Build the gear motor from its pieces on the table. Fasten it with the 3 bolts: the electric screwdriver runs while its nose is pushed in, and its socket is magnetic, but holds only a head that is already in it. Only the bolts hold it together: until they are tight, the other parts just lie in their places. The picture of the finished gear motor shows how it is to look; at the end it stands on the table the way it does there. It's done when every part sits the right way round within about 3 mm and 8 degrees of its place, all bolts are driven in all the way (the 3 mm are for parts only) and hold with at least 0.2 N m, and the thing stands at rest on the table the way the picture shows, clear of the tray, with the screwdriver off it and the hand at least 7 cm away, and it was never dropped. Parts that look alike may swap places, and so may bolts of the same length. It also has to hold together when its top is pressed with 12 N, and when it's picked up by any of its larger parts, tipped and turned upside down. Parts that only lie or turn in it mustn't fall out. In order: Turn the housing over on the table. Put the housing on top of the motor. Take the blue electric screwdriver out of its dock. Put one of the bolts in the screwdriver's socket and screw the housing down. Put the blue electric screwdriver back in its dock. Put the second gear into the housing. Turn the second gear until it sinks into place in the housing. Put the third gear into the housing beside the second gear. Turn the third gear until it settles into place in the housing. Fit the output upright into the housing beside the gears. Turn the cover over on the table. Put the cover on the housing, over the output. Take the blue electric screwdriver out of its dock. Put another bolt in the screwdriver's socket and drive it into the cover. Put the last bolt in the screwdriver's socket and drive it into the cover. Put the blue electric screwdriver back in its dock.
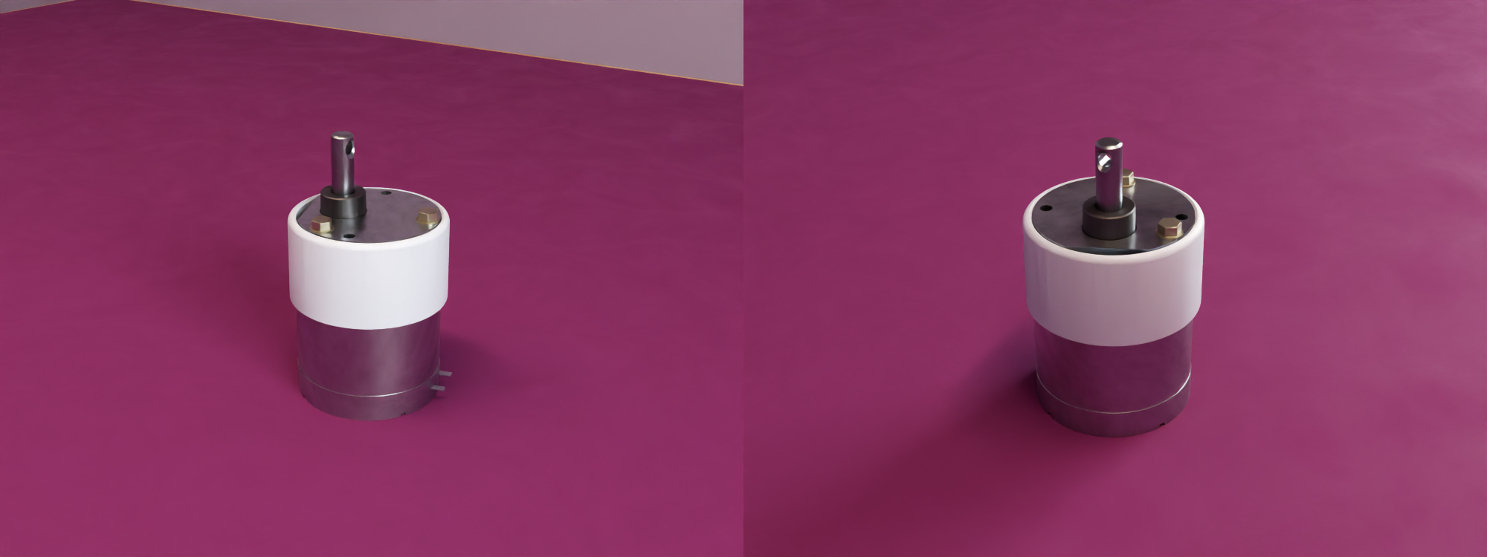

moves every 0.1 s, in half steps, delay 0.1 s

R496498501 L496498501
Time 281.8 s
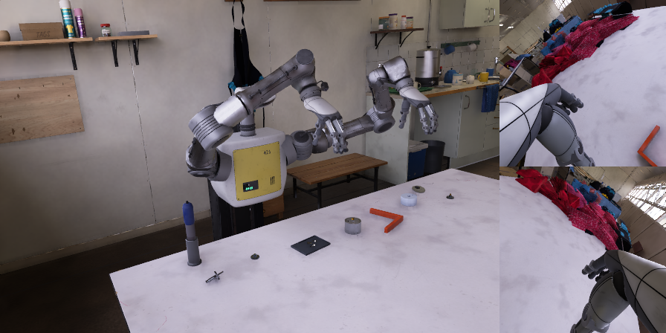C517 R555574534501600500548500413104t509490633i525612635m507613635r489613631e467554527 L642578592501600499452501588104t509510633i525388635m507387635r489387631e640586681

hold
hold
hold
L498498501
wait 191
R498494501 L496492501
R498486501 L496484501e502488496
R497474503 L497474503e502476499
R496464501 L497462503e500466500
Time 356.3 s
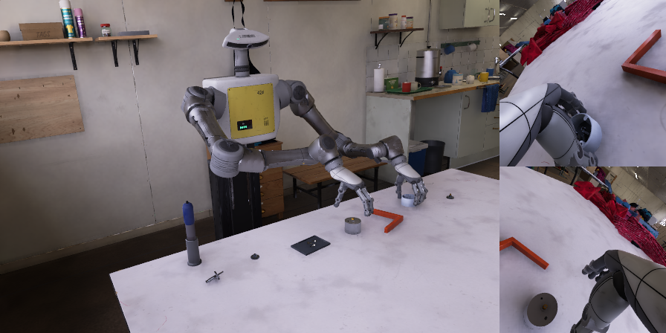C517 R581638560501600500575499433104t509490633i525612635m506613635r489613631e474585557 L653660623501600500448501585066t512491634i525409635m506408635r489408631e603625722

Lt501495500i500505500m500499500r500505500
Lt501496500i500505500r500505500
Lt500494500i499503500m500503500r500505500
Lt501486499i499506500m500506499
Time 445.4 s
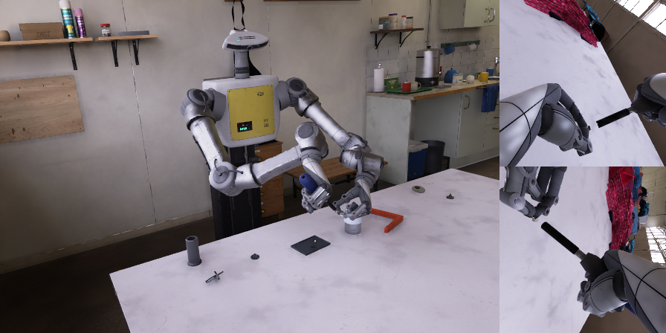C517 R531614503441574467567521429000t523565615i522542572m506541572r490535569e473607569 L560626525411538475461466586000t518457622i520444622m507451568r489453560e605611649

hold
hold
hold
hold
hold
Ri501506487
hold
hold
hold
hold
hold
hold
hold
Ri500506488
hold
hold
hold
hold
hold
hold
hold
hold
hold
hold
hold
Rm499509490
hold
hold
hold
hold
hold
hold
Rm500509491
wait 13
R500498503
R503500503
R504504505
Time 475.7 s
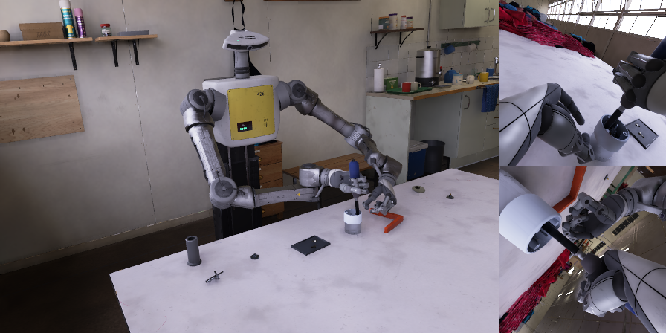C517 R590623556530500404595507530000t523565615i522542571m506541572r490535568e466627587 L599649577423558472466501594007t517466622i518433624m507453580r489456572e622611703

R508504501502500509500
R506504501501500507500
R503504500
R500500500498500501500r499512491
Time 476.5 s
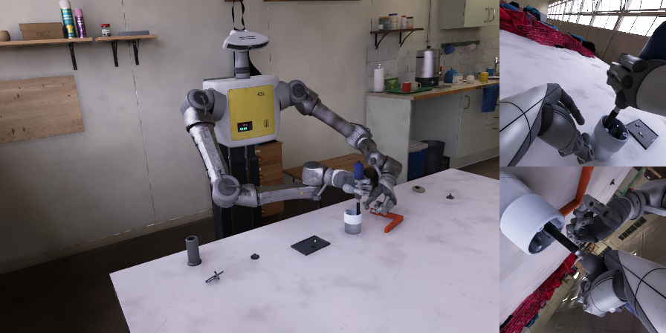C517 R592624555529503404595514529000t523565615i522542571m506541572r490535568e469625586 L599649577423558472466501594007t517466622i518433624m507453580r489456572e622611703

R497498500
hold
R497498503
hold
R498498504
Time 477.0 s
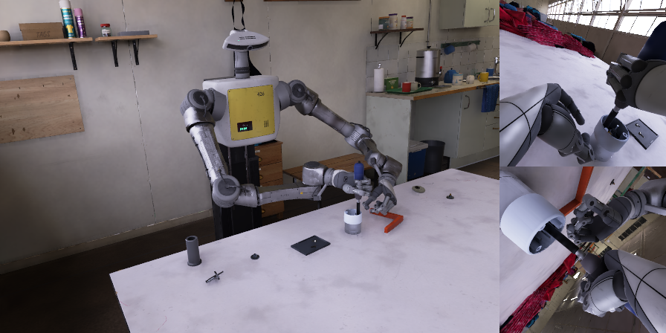C517 R592624555529503404595514529000t523565615i522542571m506541572r490535568e469625586 L599649577423558472466501594007t517466622i518433624m507453580r489456572e622611703

R497498505
R497498505
hold
R497496503
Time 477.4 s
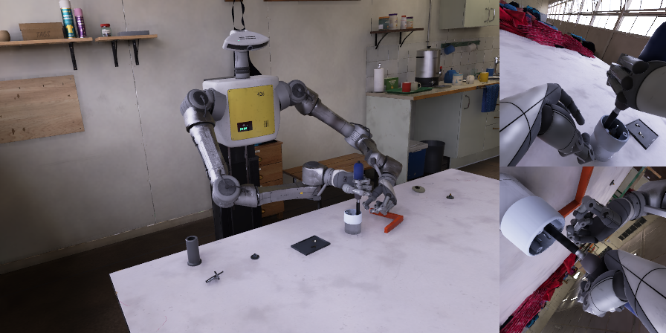C517 R592625556529503404595514529000t523565615i522542571m506541572r490535568e469626586 L599649577423558472466501594007t517466622i518433624m507453580r489456572e622611703

hold
R498496504
hold
R498496501
R497498500
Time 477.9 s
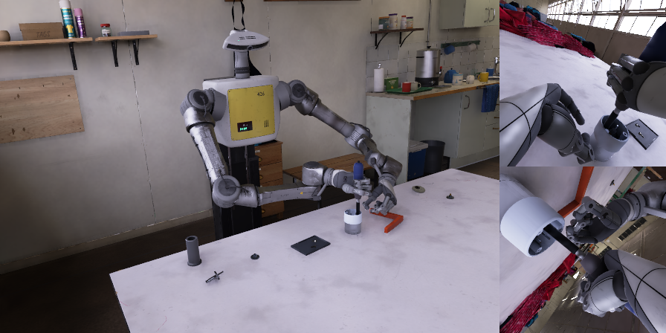C517 R592624556529502404595514529000t523565615i522542571m506541572r490535568e469626586 L599649577423558472466501594007t517466622i518433624m507453580r489456572e622611703

R497498497
hold
R497498497
hold
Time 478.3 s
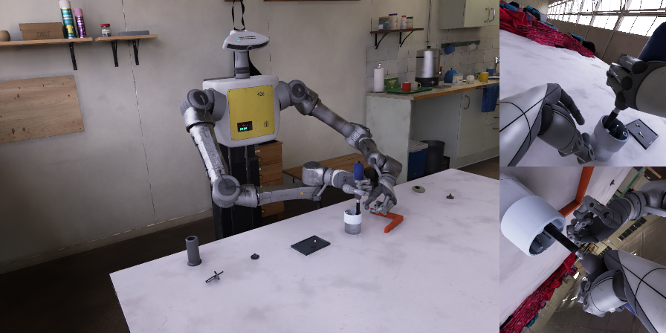C517 R592625556529503404595514530000t523565615i522542571m506541572r490535568e469626586 L599649577423558472466501594007t517466622i518433624m507453580r489456572e622611703

hold
hold
Rr498512490
R497498500
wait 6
L498496501
R497500500 L503494503
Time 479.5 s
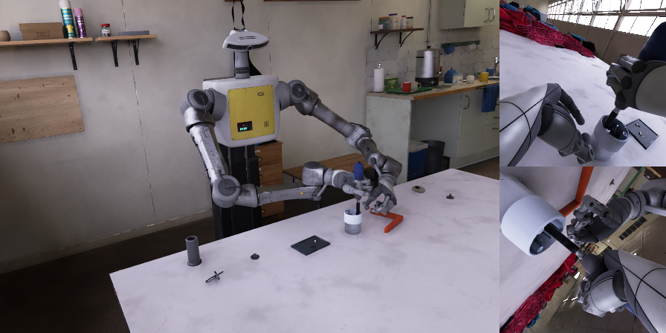C517 R592625555529504404595513530000t523565615i522542571m506541572r490535568e469626586 L599649577423558472466501594007t517466622i518433624m507453580r489456572e622611703

L507490505
R497502500 L512486506
R498504501 L516482507
R498504501 L519482508
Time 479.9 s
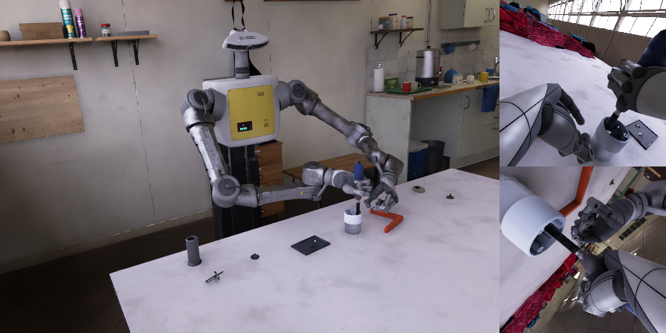C517 R592625555529504404595513530000t523565615i522542571m506541572r490535568e469626586 L602647578423558471465501594007t517466622i518433624m507453580r489456572e623609703

R498504501 L519482508
R497504500m500509490 L520482509
R497504500 L520482509
R497504500 L520482509
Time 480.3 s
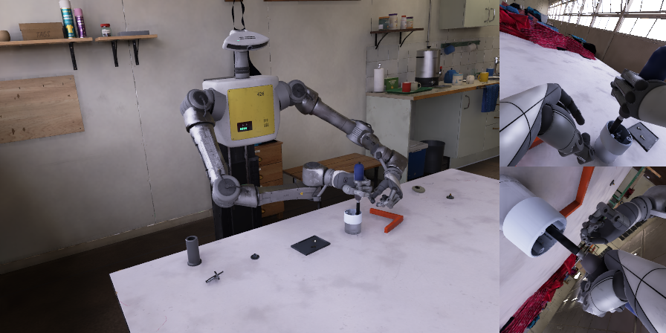C517 R592626555529504405595514530000t523565615i522542571m506541572r490535568e469626586 L606644580423558471465501594007t517466622i518433624m507453580r489456572e625607705

R497506500 L516482507
R497508500 L511486504
R498510501494500499500 L505492503
R497512503493500501500r499512491
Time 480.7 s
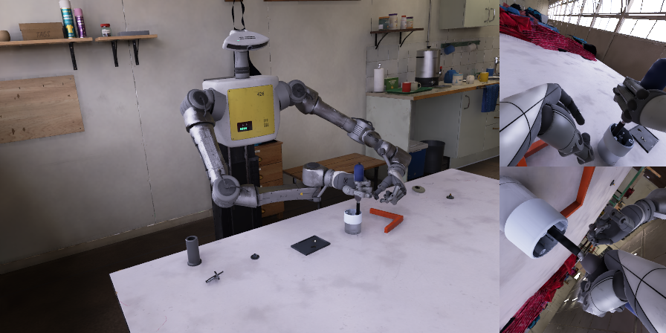C517 R592626555529504405595513530000t523565615i522542571m506541572r490535568e469626586 L609641581423558472466501594007t517466622i518433624m507453580r489456572e626605706

R496516501491500502500 L500498500
R494518499491502502500
R496522498490502500500i501507489
R496524498488500502500
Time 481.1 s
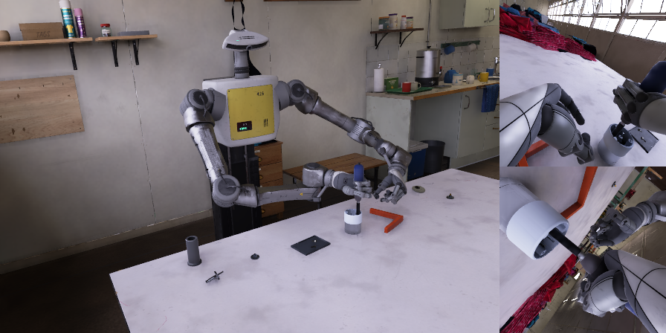C517 R593626556529503404594515529000t523565615i522542571m506541572r490535568e469626587 L610641581423558471466501594007t517466622i518433624m507453580r489456572e626605706

R494526499488500502500
Rm501509491
hold
R493524498
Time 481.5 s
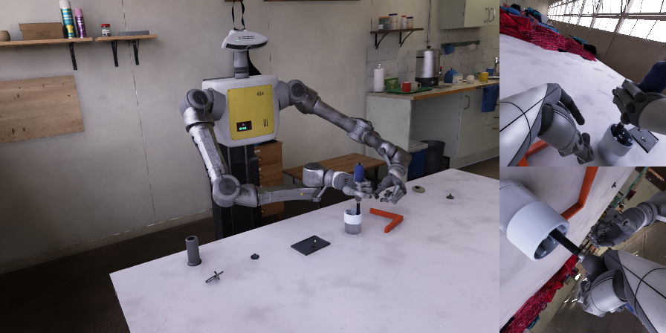C517 R593627556530504405594515530000t523565615i522542572m506541572r490535568e469626587 L610641581423558471466501594007t517466622i518433624m507453580r489456572e626605705

R493524498
R493524498
R493526498i501507488
hold
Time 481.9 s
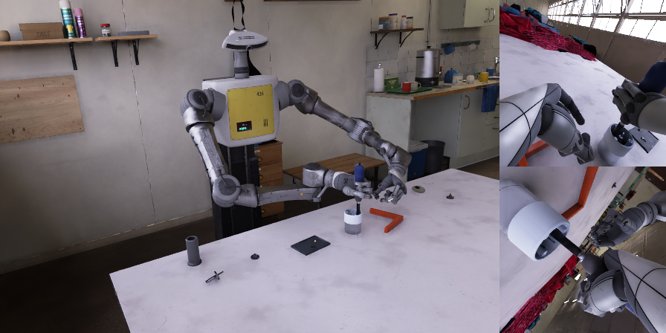C517 R593627555530504405594515530000t523565615i522542571m506541572r490535568e469626587 L610641581423558471466501594007t517466622i518433624m507453580r489456572e626605705

hold
hold
Rm500509491
R493526498
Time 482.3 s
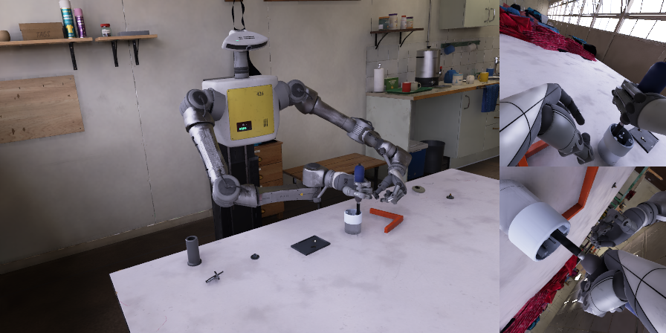C517 R593627555530504405594515530000t523565615i522542571m506541572r490535568e469626587 L610641581423558471466501594007t517466622i518433624m507453580r489456572e626605705

hold
hold
R494524499
hold
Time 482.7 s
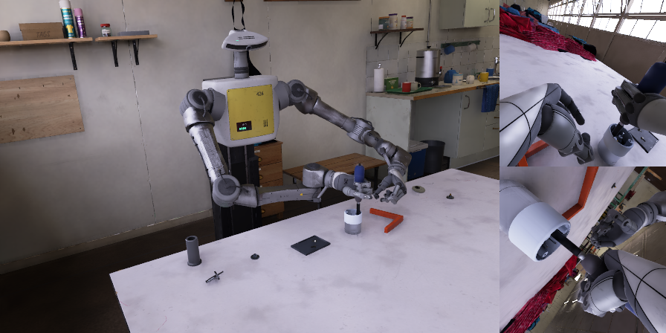C517 R593627555530505405594515530000t523565615i522542571m506541572r490535568e469626587 L610641581423558471466501594007t517466622i518433624m507453580r489456572e626605705

hold
hold
hold
Rm500508490
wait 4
R492522499
R493516498490502498500e494500499
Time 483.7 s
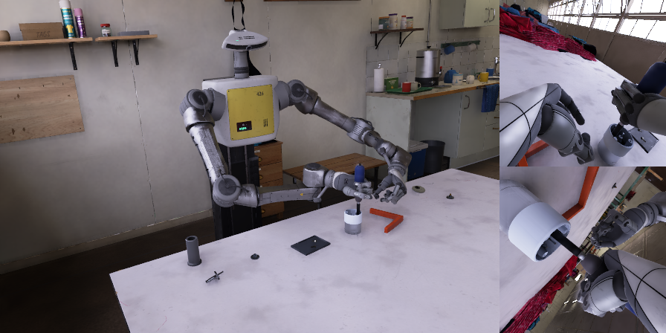C517 R593627556530504405594516530000t523565615i522542571m506541572r490535568e469626587 L610641581423558471466501594007t517466622i518433624m507453580r489456572e626605705

R495510497492502496500
R496504498493502495500r499512491
R496498501495502497500
R494494502495502497500i500507488
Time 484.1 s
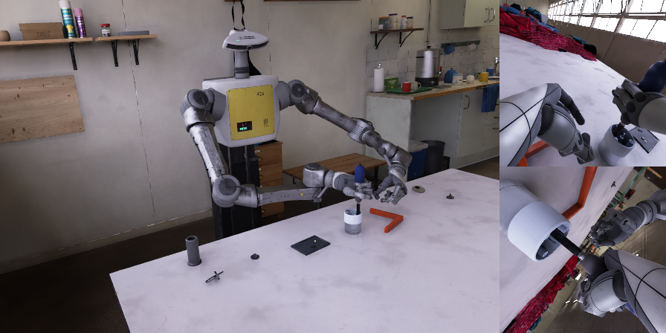C517 R593627555529506405594514530000t523565615i522542571m506541572r490535568e469625586 L610641581423558472466500594007t517466622i518433624m507453580r489456572e626605705

R495492504
R495492504 L497498503
R497492505497500497500m500509491
R497490505
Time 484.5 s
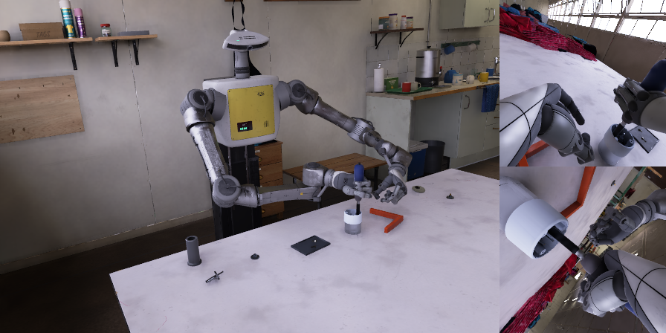C517 R592626555529504404595514529000t523565615i522542571m506541572r490535568e469625586 L610641581423558472465500594007t517466622i518433624m507453580r489456572e626604706

R497488503
R497488503
R497486503
R497480503
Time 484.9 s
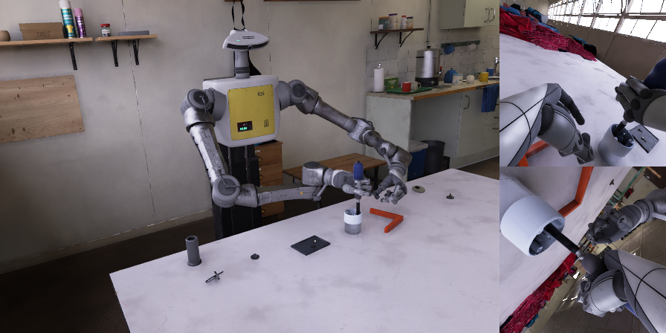C517 R592624556529503404595513529000t523565615i522542571m506541572r491535568e469625586 L610641581423558472466501594007t517466622i518433624m507453580r489456572e626604706

R497470503
R497458503
R498454501
R498460501
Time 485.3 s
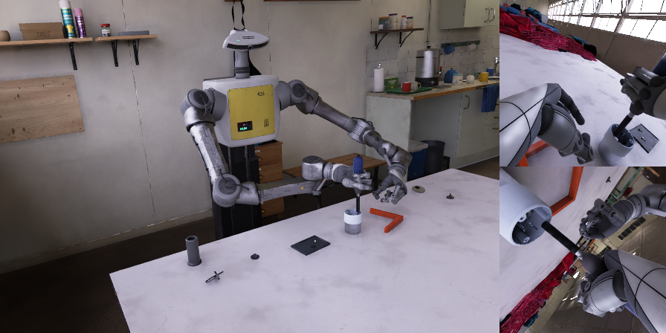C517 R592618556529503404595513529000t523565615i522542571m506541572r491535568e469624585 L610641581423558472466500594007t517466622i518433624m507453580r489456572e626604706

R498472501
R496486501
R496494501
Rr498512492
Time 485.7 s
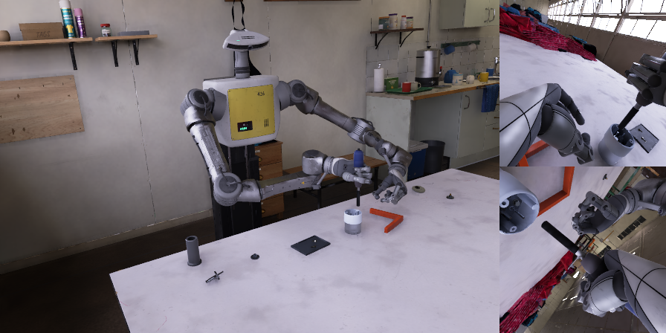C517 R592613556529503404595513529000t523565615i522542571m506541572r491535568e470622583 L610641581423558472466500594007t517466622i518433624m507453580r489456572e626604706

hold
hold
hold
hold
hold
hold
hold
hold
Rr498512491
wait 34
Ri500506487
hold
hold
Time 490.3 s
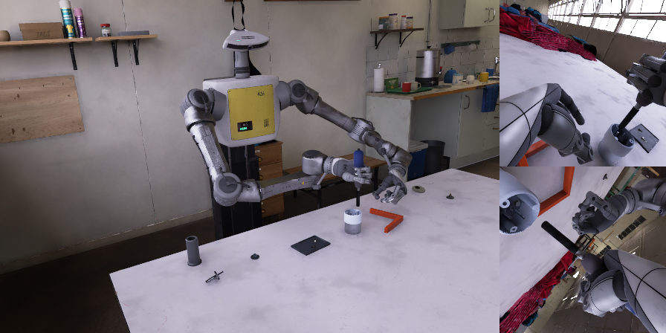C517 R592613556529503404595513529000t523565615i522542571m506541572r490535568e470623583 L610641581423558472466500594007t517466622i518433624m507453580r489456572e626604706

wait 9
Ri500507488
hold
hold
R492496499
R482494497501502502500
R464494493501506502500
R443492490500508500500e465506492
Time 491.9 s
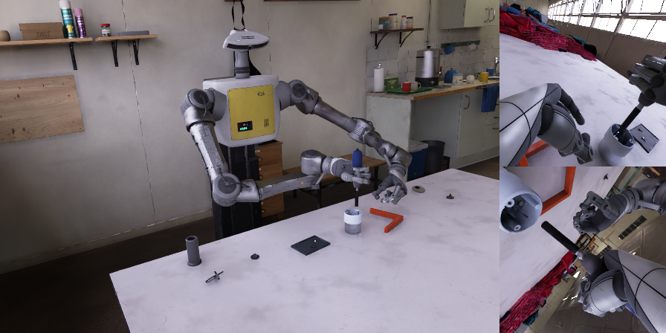C517 R590613555528503404595514528000t523565615i522542571m506541572r490535568e469623583 L610641581423558472466500594007t517466622i518433624m507453580r489456572e626604706

R422492483502512499500
R407494477502514499500
R399494476502516499500
R397494480500516500500e428510496
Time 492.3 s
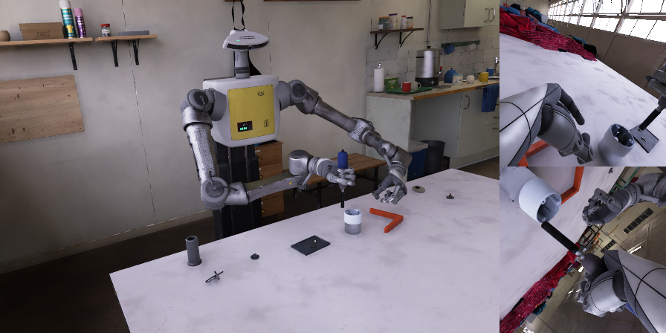C517 R574612551521503402597513521000t523565615i522542571m506541572r490535568e459625582 L610641581423557472466500594007t517466622i518433624m507453580r489456572e626604706

R397492480500516500500
R398494479500516500500
R399494476500516500500
R397492477500518500500m499509492e428502504
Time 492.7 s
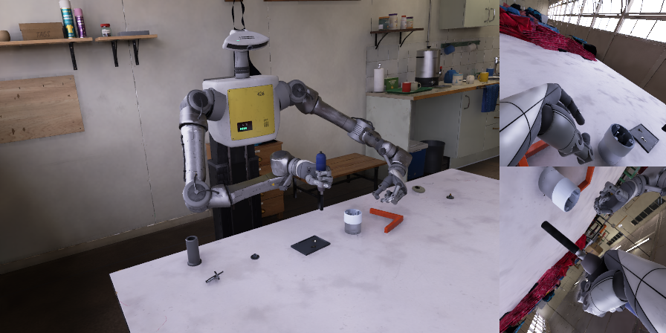C517 R553612547511503401598513511000t523565615i522542571m506541572r490535568e443627582 L610641581423557472466500594007t517466622i518433624m507453580r489456572e626604706

R397490477500518500500
R398490479500518500500
R398492479502516499500m500509491
R397492477502516499500e422490511
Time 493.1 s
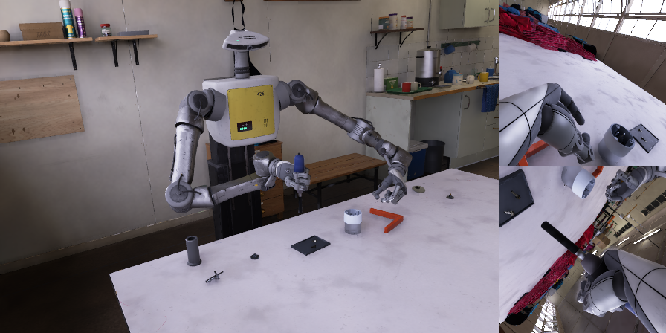C517 R532610542500503400599513501000t523565615i522542571m505541572r490535568e427627583 L610641581423557472466500594007t517466622i518433624m507453580r489456572e626604706

R396492476500516500500
R393492476499518498500
R394492477499518498500e420478515
R396492476500516500500r498511491
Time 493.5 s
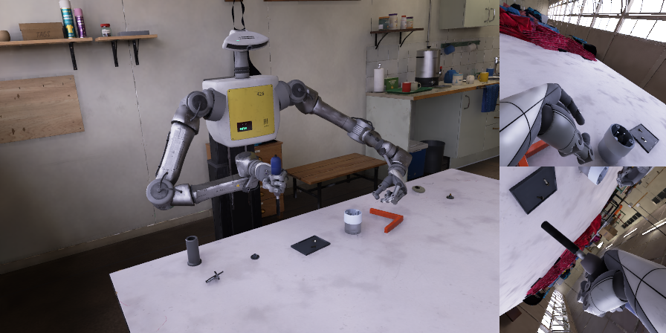C517 R510609537490503401599512490000t523565615i522542571m506541572r490535568e410624586 L610641581423558472466500594007t517466622i518433624m507453580r489456572e626604706

R397492475500516500500
R396490473502516499500
R396490473502518499500e425462522
R399492476500516500500
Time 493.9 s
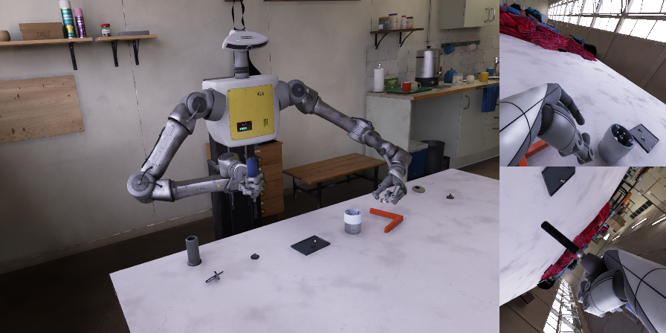C517 R489608531480503402597512481000t523565615i522542571m506541572r490535568e393618590 L610641581423558472466500594007t517466622i518433624m507453580r489456572e626604706

R400494478500516500500i501507488
R403492478500516500500m501509491e433454525
R410492480500516500500
R418494481500514500500
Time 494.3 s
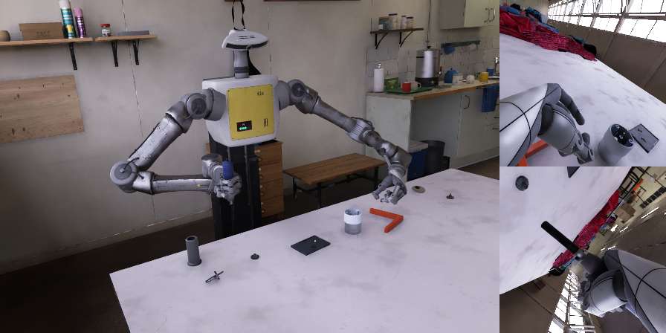C517 R468606526470503405595512471000t523565615i522542571m506541572r490535568e377608596 L610641581423558472466501594007t517466622i518433624m507453580r489456572e626604706

R423496485500512500500r499512491e455460521
R426496485500512500500
R429496485500512500500e462460520
R432496485500512500500
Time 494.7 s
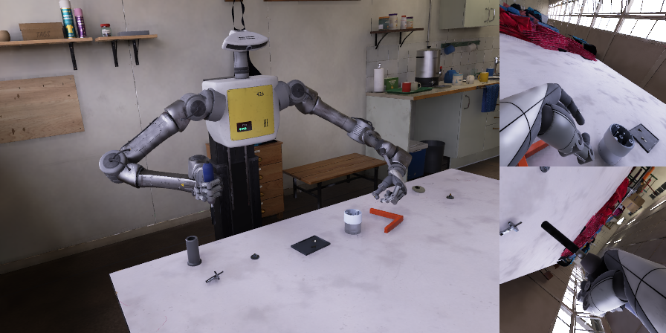C517 R452606523462503407592512463000t523565615i522542571m506541572r490535568e366599601 L610641581423558472466500594007t517466622i518433624m507453580r489456572e626605706

R433498487500512500500m499509491e469460519
R434500489500510497500i500507488
R446506490500508497500
R459514494500506500500
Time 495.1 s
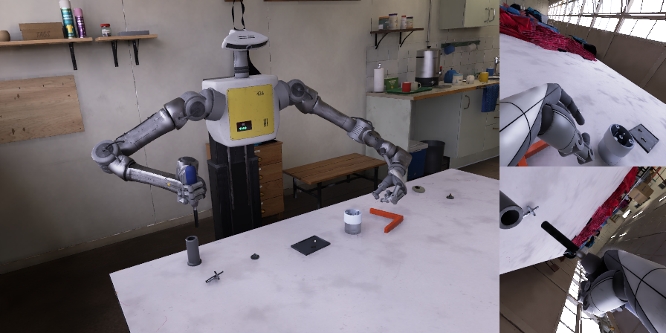C517 R438606519456503410589511457000t523565615i522542571m506541572r490535568e359590606 L610641581423558472466500594007t517466622i518433624m507453580r489456572e626604706

R475524497500506500500
R487534500e503518507
R496540501
R500542503
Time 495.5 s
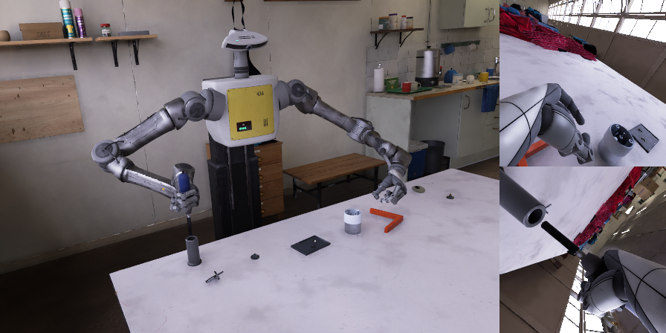C517 R434613519453502412588511454000t523565615i522542571m506541572r490535568e358591609 L610641581423558472465500594007t517466622i518433624m507453580r489456572e626604706

R500540503
R500536503m500508490
R500526503
R500518503
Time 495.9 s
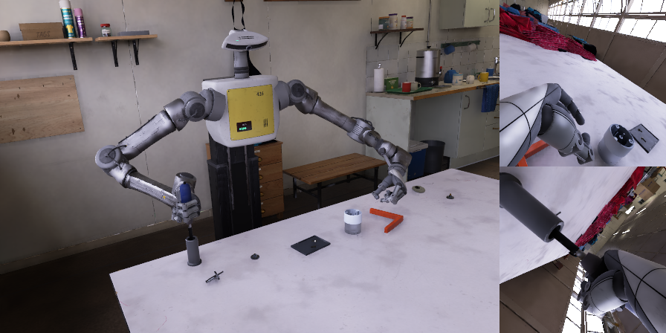C517 R434621519453502412588511454000t523565615i522542571m506541572r490535568e360596612 L610641581423558472466500594007t517466622i518433624m507453580r489456572e626604706

R501508502
R501502502m500509491r498512492
hold
hold
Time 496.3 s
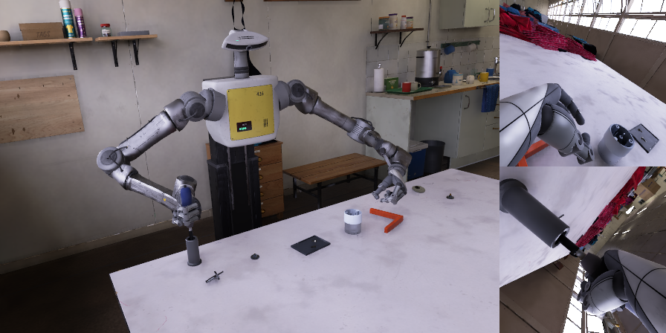C517 R434623519453502412588511454000t523565615i522542571m506541571r490535568e360598612 L610641581423558472466500594007t517466622i518433624m507453580r489456572e626604706

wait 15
Ri500507489
hold
hold
R497502503
R497508503
R498518504e504506499
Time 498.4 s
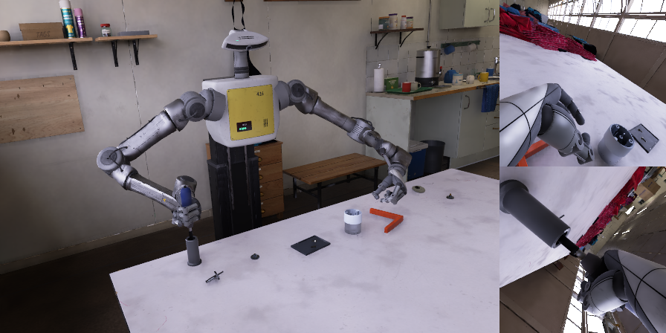C517 R433624519453502412588511454000t523565615i522542571m506541572r490535568e360598612 L610641581423558472466500594007t517466622i518433624m507453580r489456572e626604706

R498526504
R498530501
R500526503
R500520503
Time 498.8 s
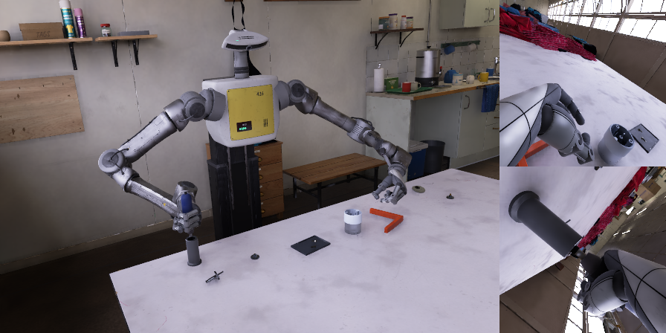C517 R433629519453502412588511454000t523565615i522542571m506541572r490535568e361600613 L610641581423558472466500594007t517466622i518433624m507453580r489456572e626604706

R498516504
R498514501
R501514502
R501512502
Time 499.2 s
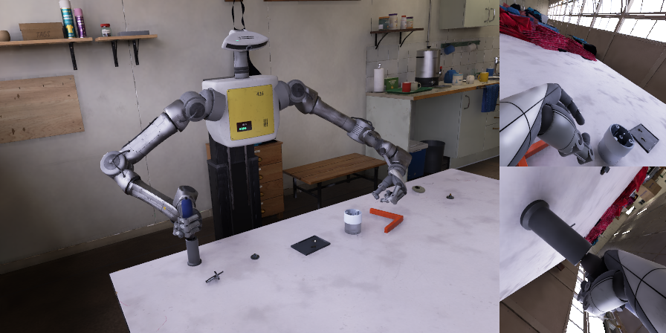C517 R433633519453502412588511454000t523565615i522542571m506541572r490535568e362603614 L610641581423558472466500594007t517466622i518433624m507453580r489456572e626604706

R498508501
Rm500509492
hold
Rr499511491
Rm500509491
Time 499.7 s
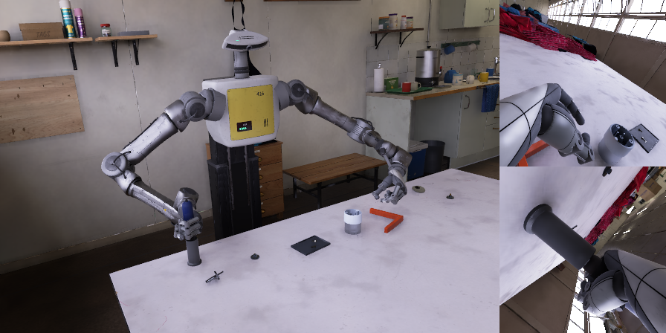C517 R433635519453502412588511454000t523565615i522542571m506541572r490535568e363604615 L610641581423558472466500594007t517466622i518433624m507453580r489456572e626604706

Ri501507488
R500500503500498500500i500502498m500502497r499505496
Rt500500503i500497513m500501502r499504498
Rt495480515i500504542m499504526r499500510
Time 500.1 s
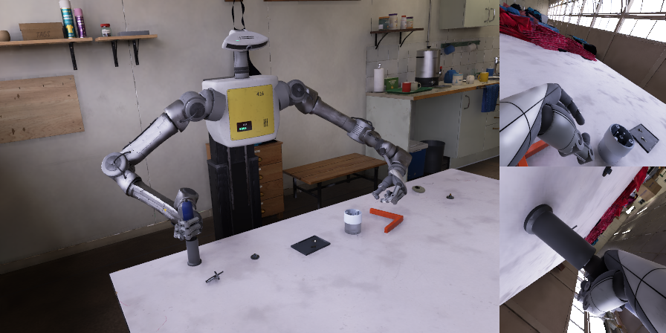C517 R434635519453502412588511454000t523565615i522542572m506541573r490535568e363604615 L610641581423558472466500594007t517466622i518433624m507453580r489456572e626604706

R497498503t490452521i502535562m500526552r498518545
Rt489438513i504565554m500556556r496555561
Rt492455504i505562527m501566537r499570550
Rt495469497i500540500m501541512r501556520
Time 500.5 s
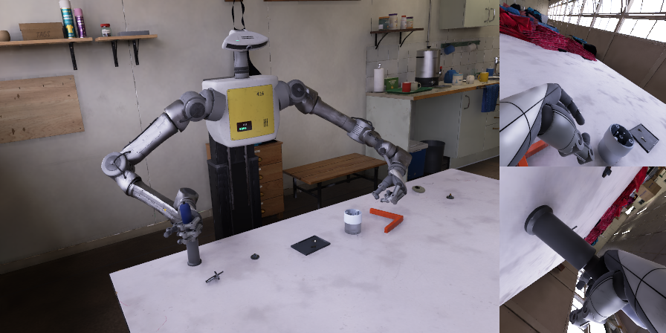C517 R434635519453503412588511454053t512512637i525587638m506576631r487565625e363604615 L610641581423558472466500594007t517466622i518433624m507453580r489456572e626604706

Rm500518501
Rt499492498i499506498m500509500r501514498
Rm500508500
R500498503
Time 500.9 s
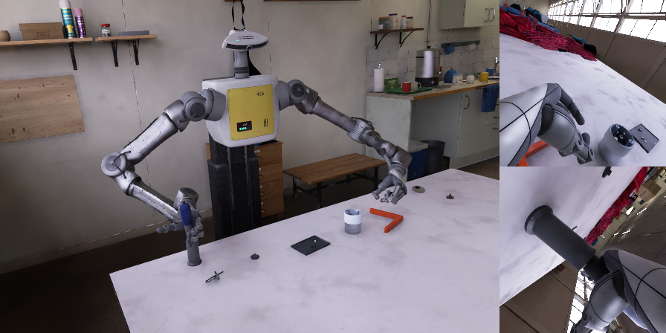C517 R434635519454503411588511454101t509491633i525608636m506609636r489609632e363604615 L610641581423558472466500594007t517466622i518433624m507453580r489456572e626604706

R504498515
R512498531
R523498551e504516515
R533498566
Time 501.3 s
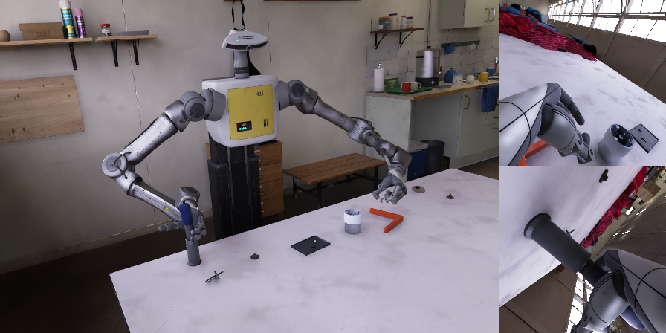C517 R435635523454503411588511454104t509490633i525609636m506612635r489613632e363605616 L610641581423558472466500594007t517466622i518433624m507453580r489456572e626604706

R535498572
R536498571
R536498571e520532528
R534496565
